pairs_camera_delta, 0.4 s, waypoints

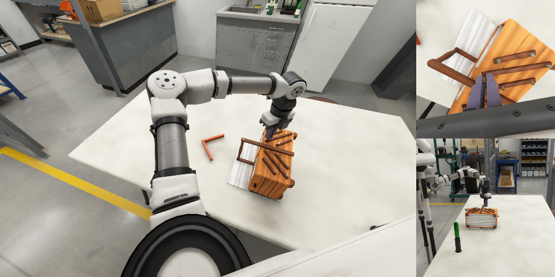R 250 -13 643, 0 66 75, 92 -29 25, 6. Base. Head -16 49. Camera 667, 0 -65 -76

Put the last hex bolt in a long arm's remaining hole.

position x=+0 y=+5 z=+6 rotation rx=-0.5 ry=+0.0 rz=+0.0 grip=-3 | base forward=+0 left=+0 turn_left=+0.0 | head pan=+0.1 tilt=+0.0
